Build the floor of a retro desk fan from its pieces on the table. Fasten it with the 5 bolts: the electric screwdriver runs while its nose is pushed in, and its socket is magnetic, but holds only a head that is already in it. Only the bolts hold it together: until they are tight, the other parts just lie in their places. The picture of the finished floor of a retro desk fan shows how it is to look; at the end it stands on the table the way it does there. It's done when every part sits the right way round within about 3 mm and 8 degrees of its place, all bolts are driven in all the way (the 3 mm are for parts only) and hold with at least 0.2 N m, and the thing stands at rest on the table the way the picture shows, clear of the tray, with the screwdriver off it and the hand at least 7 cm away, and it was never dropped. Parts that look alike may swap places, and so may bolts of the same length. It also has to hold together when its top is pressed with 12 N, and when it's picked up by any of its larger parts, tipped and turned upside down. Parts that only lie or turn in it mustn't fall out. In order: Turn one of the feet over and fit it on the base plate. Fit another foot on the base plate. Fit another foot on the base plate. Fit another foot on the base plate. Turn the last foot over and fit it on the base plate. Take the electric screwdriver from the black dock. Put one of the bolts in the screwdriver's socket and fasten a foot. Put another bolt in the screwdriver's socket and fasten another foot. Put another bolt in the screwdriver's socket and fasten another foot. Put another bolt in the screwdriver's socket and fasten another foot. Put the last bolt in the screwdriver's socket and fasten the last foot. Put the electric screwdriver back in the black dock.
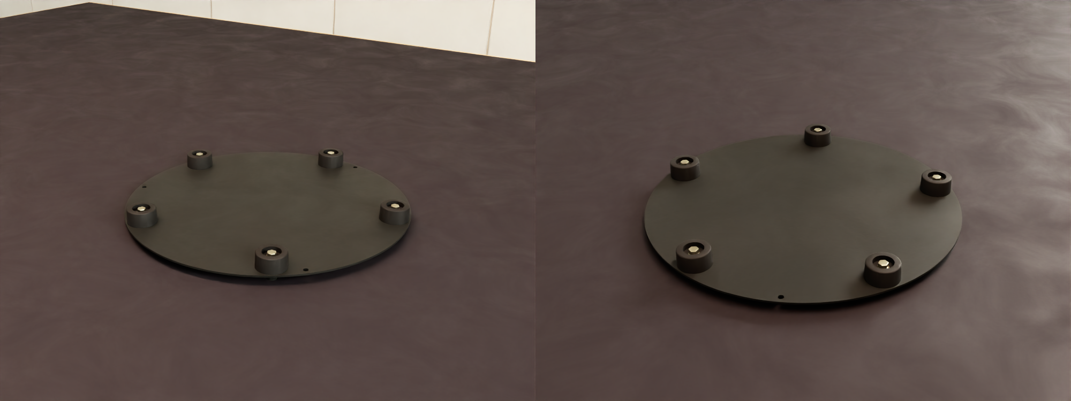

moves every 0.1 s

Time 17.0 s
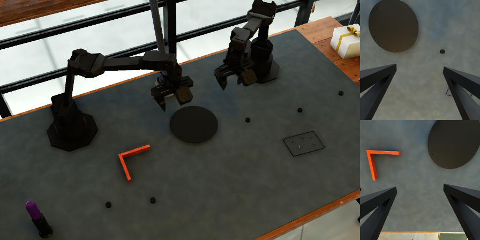C548 R488763497498600500590502543066 L545762524501600502591498542066

R499491500499500497500 L500491500498500501500
hold
hold
hold
hold
hold
hold
hold
hold
hold
hold
hold
hold
hold
hold
hold
hold
hold
hold
hold
hold
hold
hold
hold
hold
hold
hold
hold
hold
hold
hold
hold
hold
hold
hold
hold
hold
hold
hold
hold
hold
hold
hold
hold
hold
hold
hold
hold
hold
hold
hold
hold
hold
L500492500
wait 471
L507491503
L515490507
L529492511
L543492515497498501480
L556496518498497501500
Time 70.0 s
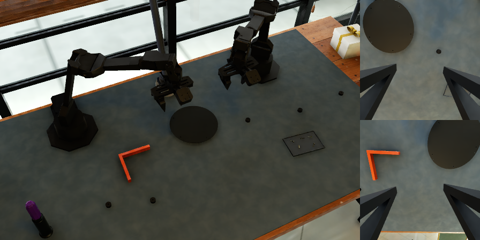C548 R488763497498600500590502543066 L551763526501600503591497541063

L565500523498496500500
L570503526498495500500
L572505527497493500500
L571507528497492500500
L571508528497491500500
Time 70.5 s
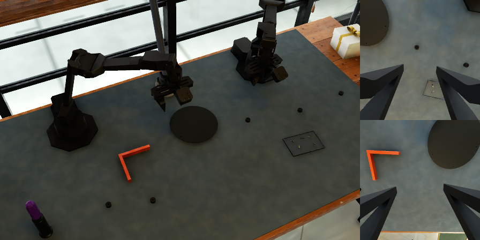C548 R488763497498600500590502543066 L574767534502600504589497546046

L570509529496490500500
L570510529496489500500
L570512529496487500500
L569513529496486500500
L568515528497486499500
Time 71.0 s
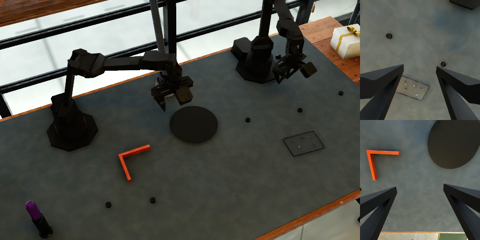C548 R488763497498600500590502543066 L605774545501600502580498560046

L567516527497485499500
L566519526498485499500
L567522526499485499500
L568524526500486500500
L568527526501487500500
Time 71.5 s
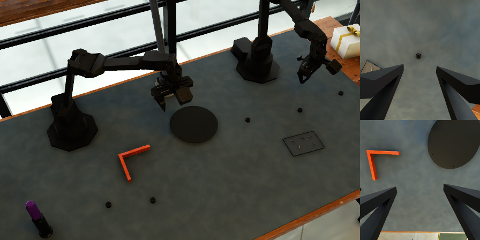C548 R488762497498600500590502543066 L628782554501600501569499573046

L569526525500488500500
L570523523499489499500
L570523523499490498500
L571522523498490497500
L570523523498492497500
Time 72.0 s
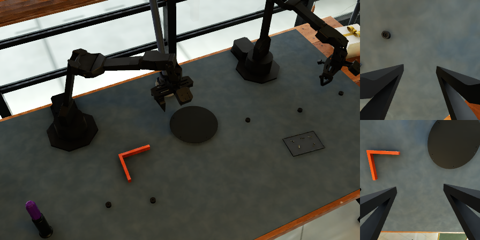C548 R488762497498600500590502543066 L655793563499600503557498582046

L570524523498493497500
L567525522498495496500
L562526521498496496500
L551525517498497496500
L540523513498498496500
